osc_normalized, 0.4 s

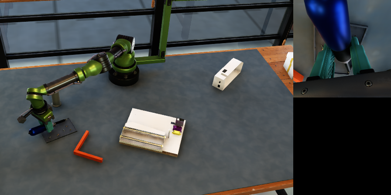R 354 -416 47, -9 10 -99, -76 -64 0, 29. Camera 1477 -307 1243, -70 21 -68, 23 97 7

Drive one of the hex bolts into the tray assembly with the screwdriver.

[-0.023, 0.042, -0.017, 0.000, 0.000, 0.000, 0.99]
